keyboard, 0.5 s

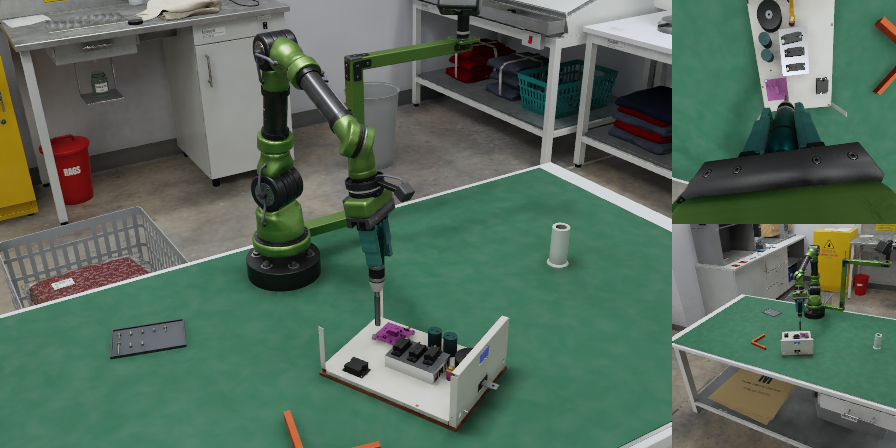R 50 694 1215, 16 98 -9, -51 0 -86, 31. Camera 905, -2 46 89, 100 4 0

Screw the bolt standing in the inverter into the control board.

> d32 r21 s27 e15 x31
